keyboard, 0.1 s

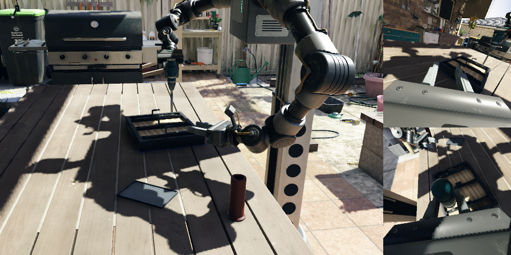R -79 320 1532, 11 63 -76, -99 0 -14, 36. L 19 412 1139, -85 2 53, 53 -1 85, 40. Base. Camera 543, 1 34 94, 100 -2 0

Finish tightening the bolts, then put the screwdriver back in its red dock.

R> a8 s3 x10
